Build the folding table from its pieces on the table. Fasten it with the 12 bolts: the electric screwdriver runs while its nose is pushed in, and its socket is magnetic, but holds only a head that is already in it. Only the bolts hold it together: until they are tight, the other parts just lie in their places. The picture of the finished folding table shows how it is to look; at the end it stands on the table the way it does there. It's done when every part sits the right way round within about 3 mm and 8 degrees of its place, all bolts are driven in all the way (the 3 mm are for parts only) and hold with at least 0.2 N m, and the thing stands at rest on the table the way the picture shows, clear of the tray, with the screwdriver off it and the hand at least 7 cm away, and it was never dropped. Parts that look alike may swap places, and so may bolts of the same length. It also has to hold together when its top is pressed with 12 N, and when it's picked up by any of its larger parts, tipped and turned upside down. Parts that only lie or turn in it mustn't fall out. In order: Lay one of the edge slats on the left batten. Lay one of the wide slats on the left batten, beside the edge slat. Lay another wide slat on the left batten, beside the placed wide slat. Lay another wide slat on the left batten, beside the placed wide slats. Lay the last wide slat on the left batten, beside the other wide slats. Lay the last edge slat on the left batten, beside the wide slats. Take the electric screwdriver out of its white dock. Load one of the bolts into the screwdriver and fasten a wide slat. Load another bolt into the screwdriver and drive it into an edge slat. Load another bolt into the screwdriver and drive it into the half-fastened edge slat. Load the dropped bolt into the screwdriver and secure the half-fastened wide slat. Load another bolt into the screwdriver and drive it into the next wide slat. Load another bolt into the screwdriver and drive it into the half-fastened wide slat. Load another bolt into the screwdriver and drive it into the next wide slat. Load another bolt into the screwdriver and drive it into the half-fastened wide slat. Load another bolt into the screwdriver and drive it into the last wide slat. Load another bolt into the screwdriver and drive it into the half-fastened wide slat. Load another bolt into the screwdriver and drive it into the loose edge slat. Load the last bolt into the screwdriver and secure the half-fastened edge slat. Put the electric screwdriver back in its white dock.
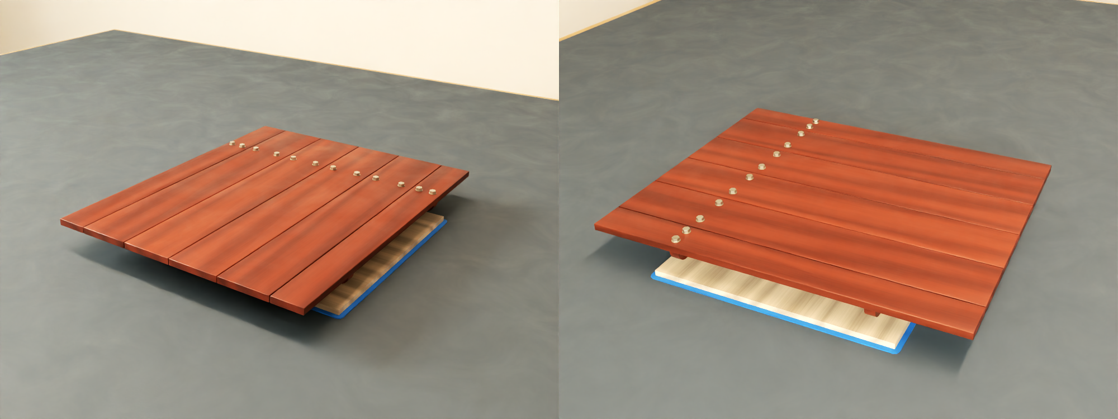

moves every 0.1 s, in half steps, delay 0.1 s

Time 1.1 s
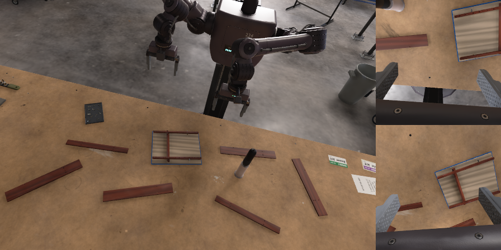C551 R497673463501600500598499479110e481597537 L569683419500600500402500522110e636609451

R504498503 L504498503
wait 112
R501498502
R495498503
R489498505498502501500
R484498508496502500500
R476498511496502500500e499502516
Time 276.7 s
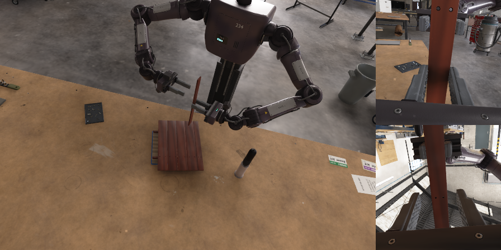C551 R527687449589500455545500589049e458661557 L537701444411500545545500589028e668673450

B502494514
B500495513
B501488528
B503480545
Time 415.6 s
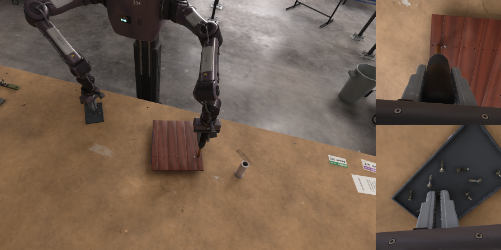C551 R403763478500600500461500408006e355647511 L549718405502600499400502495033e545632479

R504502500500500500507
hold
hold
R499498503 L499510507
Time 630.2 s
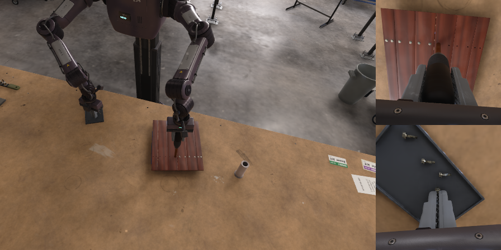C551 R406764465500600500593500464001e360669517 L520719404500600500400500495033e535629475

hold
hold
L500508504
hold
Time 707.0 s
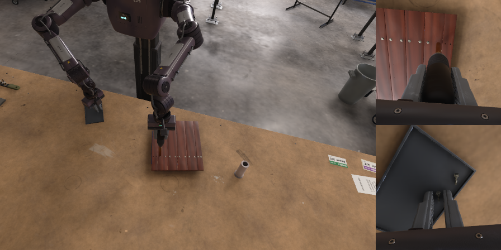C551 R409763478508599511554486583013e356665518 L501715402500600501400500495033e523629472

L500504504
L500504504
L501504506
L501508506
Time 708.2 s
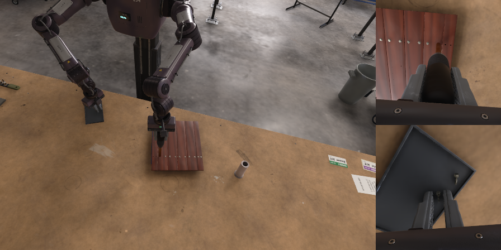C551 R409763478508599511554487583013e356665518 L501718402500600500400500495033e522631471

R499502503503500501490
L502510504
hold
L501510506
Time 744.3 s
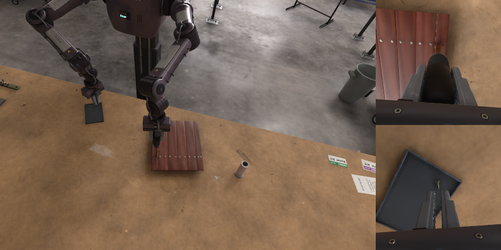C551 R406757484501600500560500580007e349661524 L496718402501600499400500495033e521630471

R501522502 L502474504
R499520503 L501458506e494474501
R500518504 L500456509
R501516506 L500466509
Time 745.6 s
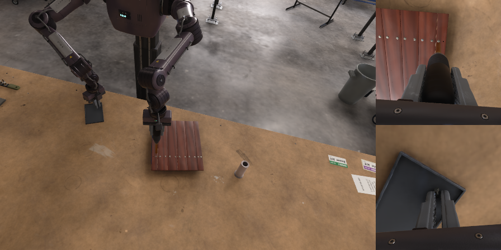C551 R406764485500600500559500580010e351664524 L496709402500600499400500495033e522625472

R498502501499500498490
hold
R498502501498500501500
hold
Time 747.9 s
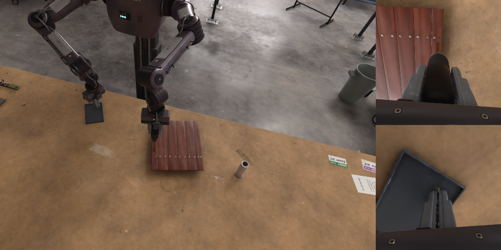C551 R407760483503600497550501586001e349663524 L490709408496600502400496503033e525622473

R524480480485444487500 L435498568506524513500
R533492476480428485500 L426500577508528516500e512498503
R535496470474422483500 L427496574508528516500
R532498470471420485500e491486504 L432492572506526517500
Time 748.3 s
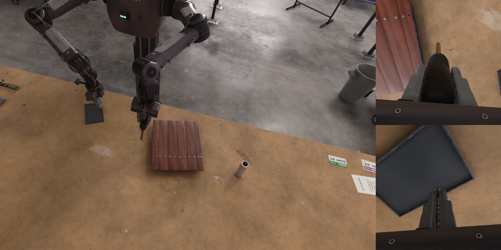C551 R414758477519597487498513599001e346660526 L475709424486599509404484523033e530621474

R533498467465416487500 L432492572506524517500
R537496465460416490500 L431496570506524517500
R538496467455418493500 L435504564503522516500
R537496470452418496500 L447506551501518513500
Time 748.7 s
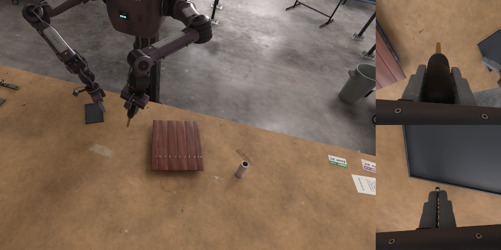C551 R422758469537590475443543570001e345658527 L460710438476596515412472538033e533623474

R538496469448420498500e507496490 L472502529501510506500
R540496468443422500500
R538496467440426504500 L501496502501500502500
R537496465438432505500 L504498503
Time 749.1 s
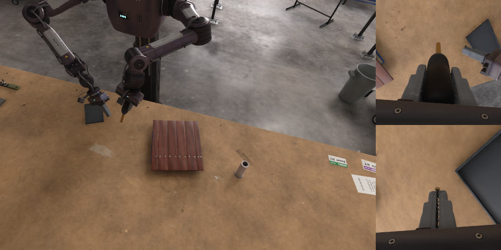C551 R430757461553577465419558504001e346657525 L457710440474595516414470541033e533624474

R536494468436436506500
R533496471434440509500e523508478 L498500505
R535496470430442511500 L490506511501502502500
R534494469428446512500 L485512516501504502500
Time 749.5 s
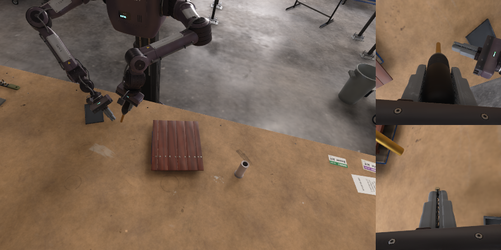C551 R437757455565563458426542448001e351659520 L457711441474595517414469541033e532625474

R531494472431454513500e527532492 L490514511
R527494477439462511500 L494510507
R517494485455474508500
R512494492472486506500
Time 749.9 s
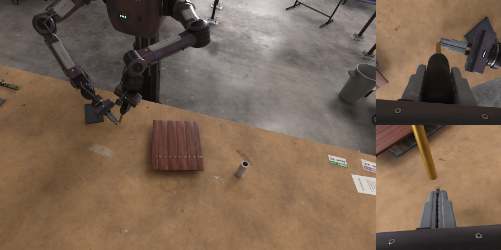C551 R443756449574548453444505417001e356665518 L455714442474595517415469542033e531627474

R504496498488494503500
hold
L501496502
hold
hold
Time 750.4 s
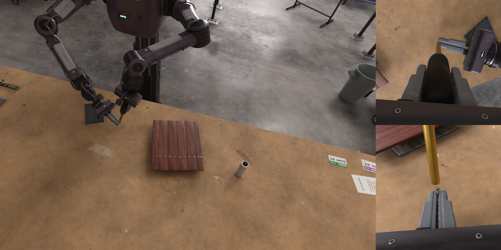C551 R444755449574547452446500416001e357665518 L455714442474595517415469542033e531627474

R501498502
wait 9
L499498503
L497502504
L497504504
L499504503
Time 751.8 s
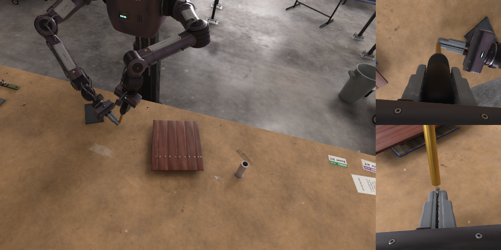C551 R444755449574547452446500416001e357665518 L454715442474595517415469542033e531627473

L499504503
L497504504
Le493498499
L501498506
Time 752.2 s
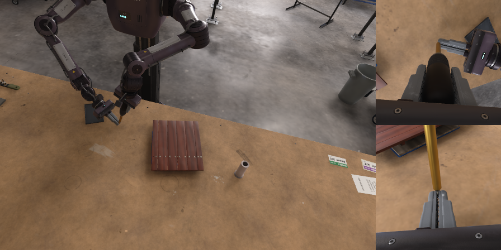C551 R443756449574547452446500416001e356665518 L454716442474595517415469542033e530627473

L501498506497506504500
L504498503495518504500
L503500501494528505500
L500500500492530506500
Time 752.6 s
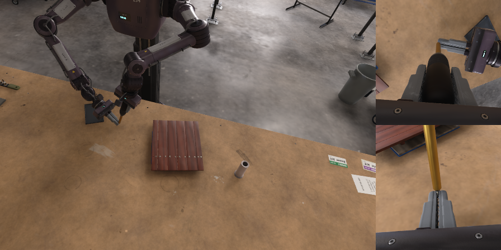C551 R444755449574547452446500416001e356665518 L454716442473595517420468551033e531627474

L498500501492530506500
L496498502491530504500
L495498504491530504500e485488496
L495496504492530506500
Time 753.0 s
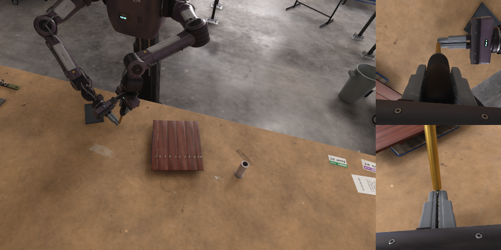C551 R444755449574547452446500416001e356665518 L454716442474595518435469570033e529625473

L498496505493528508500
L501496506493528508500
L503496507493530508500
L503498507493530508500
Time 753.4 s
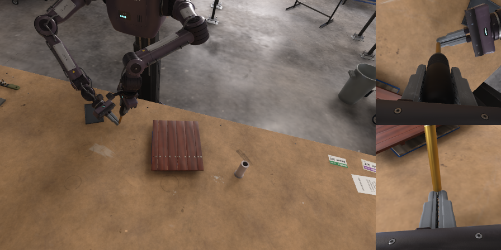C551 R444755449574547452446500416001e357665518 L454716442474595517457473586033e529623474

L503498505491536509500
L501498502489548510500e484486499
L498498501485560511500
L498498501482570513500
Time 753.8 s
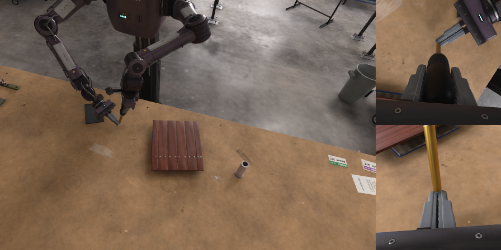C551 R444755449574547452446500416001e357665518 L454716442473595517486479597033e529620474

L499498503480574514500
L500498504480576514500e480478500
L500496504480576514500
L500498504480572514500e488498497
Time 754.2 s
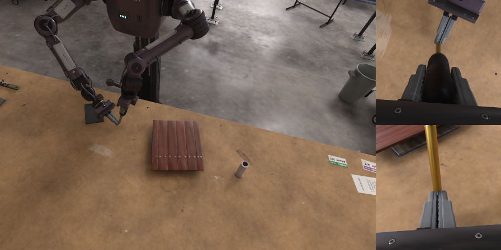C551 R444755449574547452446500416001e357665518 L454716442474595517549498587033e526615474

L500498504484558512500
L502498504490538507500
L500498504495520503500e490508498
hold
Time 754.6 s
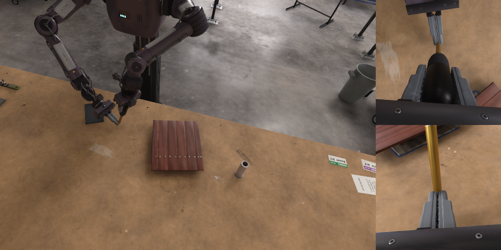C551 R444755449574547452446500416001e357665518 L454716442474595517573508567033e526615474

hold
hold
hold
hold
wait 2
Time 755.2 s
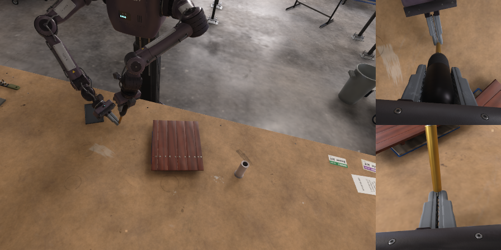C551 R443755449574547452446500416001e357665518 L454716442474595517574508567033e526616474

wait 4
R501498502497500499514
R501498502497500499511
R501498502500500500500
hold
hold
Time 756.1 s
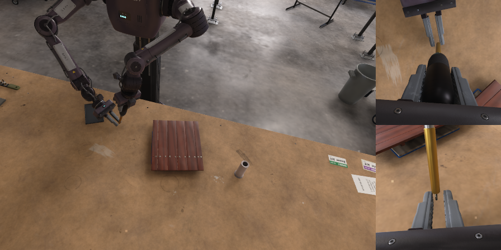C551 R444755449574547452446500416015e357665518 L454717442474595517574508567033e526616474

hold
R497498504 L503492501
R496494506 L504488500
R489482510501500502500 L509482496502496499500
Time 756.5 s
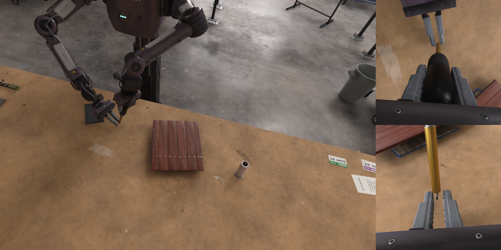C551 R443755449574547452446500416012e356665518 L454716442474595517574508567033e527615474

R480468514503500505500e470478516 L514478491503488496500
R473458517510500517540 L519476484504476494500
R471450523523500535540 L523482478507464490500
R470444525535498550540 L528488474507454488500
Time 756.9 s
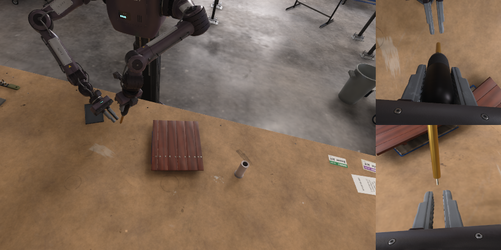C551 R438748452569557455446500416012e349653520 L457712439476596516565504576033e528614475

R465446530541498565540 L533494471509448487500
R463446529546498574535 L534496469509444487500
R456440525547500577500 L535496470508442485500
R457440522544502570500 L535496470507442486500
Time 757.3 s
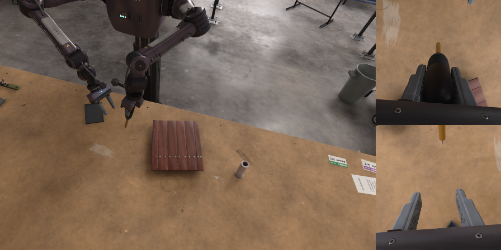C551 R431736457532592480447500415054e360628507 L464711432480597514528492596033e528617475

R471454518530502550500 L531496468507440486500e487508495
R484474514518500529500 L531496468507440486500
R491490509509500514500 L528494471505444487500
L527496472504444489500
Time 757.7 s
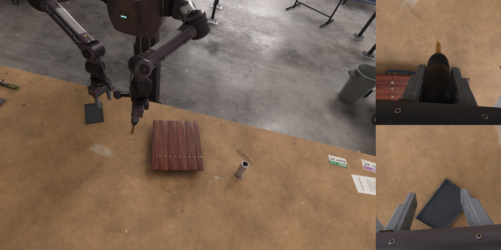C551 R426728460501600499447500415060e374621501 L472711424485598510481487597033e527618474

R499498503 L528496471504442489500
L534496469503440488500
L531494468501438488500
L531492468501438488500e475508494
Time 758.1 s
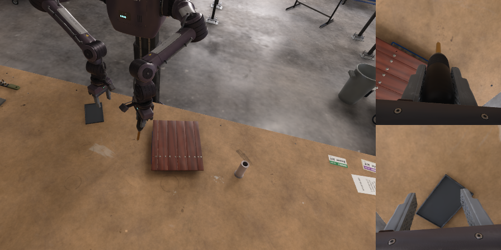C551 R425728460500600500447500415060e374621501 L480711415490599506434489574033e526621473

L532494470500440491500
L530494470500440491500
L532494470499438489500
L530496470498440490500
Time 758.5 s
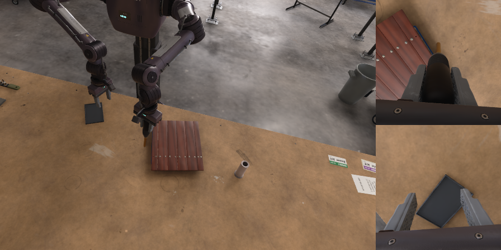C551 R425728460500600500447500415060e374621501 L486710408494600504409493541033e522624472

L528496474497446493500
L522500481497454495500
L518504487498464496500
L510506493498478496500
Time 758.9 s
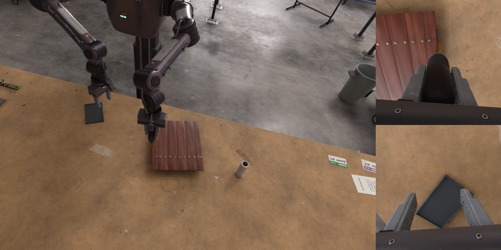C551 R425728460500600500447500415060e374621501 L492711402499600501400499503033e517627471

L504508500499490498500
L500504504
hold
hold
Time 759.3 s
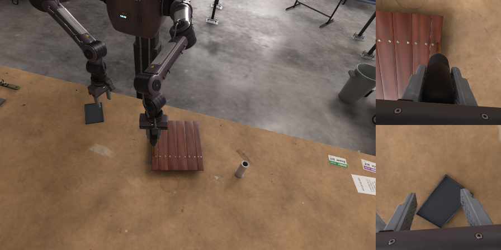C551 R425728460500600500447500415060e374621501 L493713400500600500400500496033e516629471

hold
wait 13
L500498509
L502500514
L503502516
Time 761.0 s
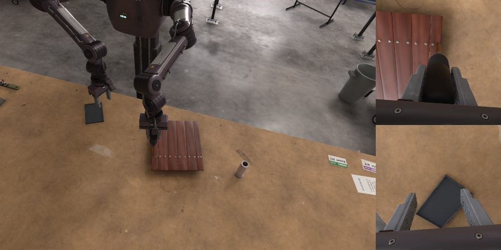C551 R425728460500600500447500415060e374621501 L493713401500600500400500496033e517628471

L501500511
hold
L496500506
hold
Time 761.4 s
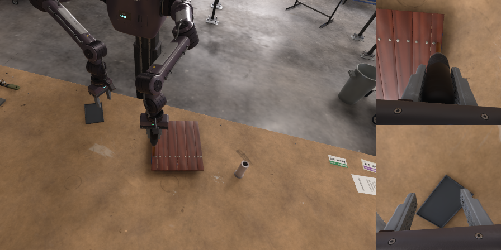C551 R426728460500600500447500415060e374621501 L493714402500600500400500496033e518629471

L499500507
L501502506
hold
hold
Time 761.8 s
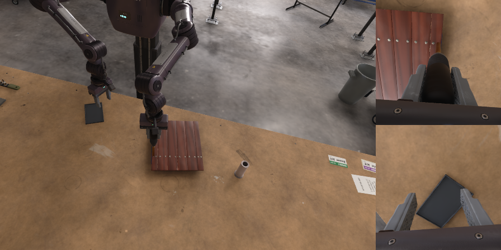C551 R425728461500600499447500415060e374621501 L493714402500600500400500496033e518629471

L501502506499498498500
hold
hold
hold
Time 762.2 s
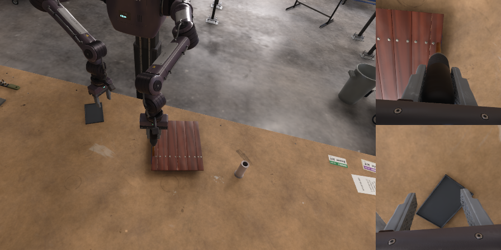C551 R425728461500600500447500415060e374621501 L493714402500600500400500495033e519629471

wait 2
L501500506
L501498506
L502498508
L502498510500500500500
hold
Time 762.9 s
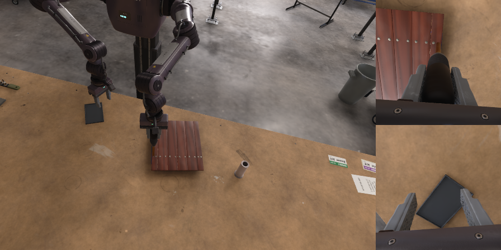C551 R425728460500600500447500415060e374621501 L493714402500600499400500495033e520628471

L502498510
hold
L502500508
L500500504
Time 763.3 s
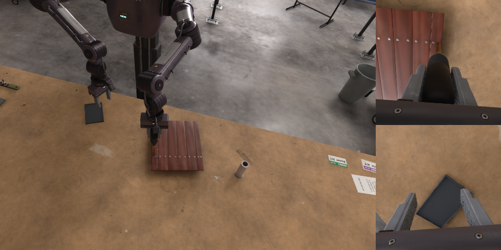C551 R425728460500600500447500415060e374621501 L493714402499600499400499495033e521628471

L499502503
L499502503
hold
hold
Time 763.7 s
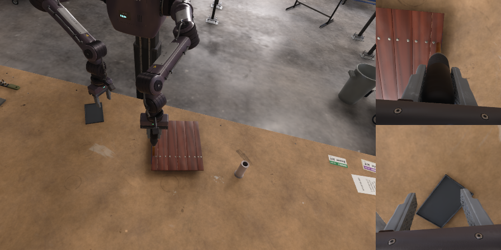C551 R425728461500600500447500415060e374621501 L493714402500600500400500495033e519629471

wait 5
L501498506
L500498504
hold
L497498504
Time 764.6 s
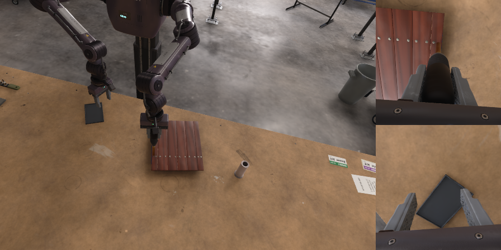C551 R425728460500600500447500415060e375621501 L493714402500600500400500495033e519629471

hold
L497498504
L497498504
L498500505
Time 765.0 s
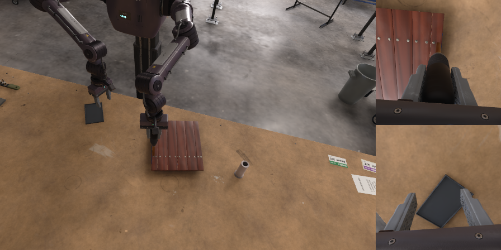C551 R425728460500600500447500415060e374621501 L493714402500600500400500495033e518629471

L502502508
hold
hold
hold
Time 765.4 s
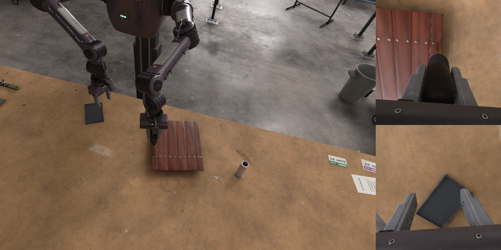C551 R425728461500600500447500415060e374621501 L493714402500600499400500495033e519629471

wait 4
L501500506
L501498506
hold
L500498509
hold
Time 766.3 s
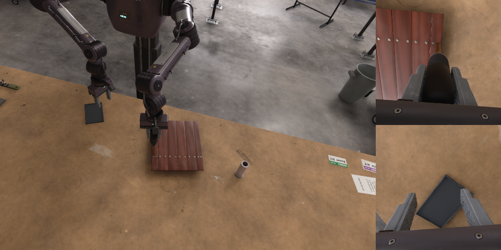C551 R425728460500600500447500415060e374621501 L493714402500600499400500495033e520629471

L500498509
hold
L500494509
L499496507
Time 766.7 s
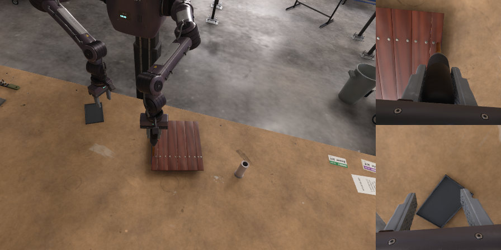C551 R425728460500600500447500415060e374621501 L493715403500600499400500495033e521629471

L498500505
L497500504
hold
hold
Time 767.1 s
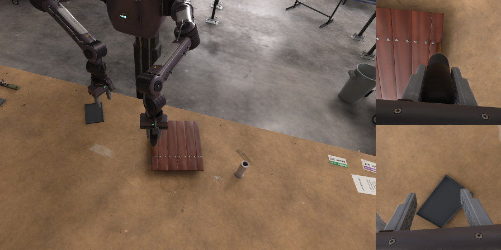C551 R425728460500600500447500415060e374621501 L493715402500600500400500495033e519629471

L501496506
hold
hold
hold
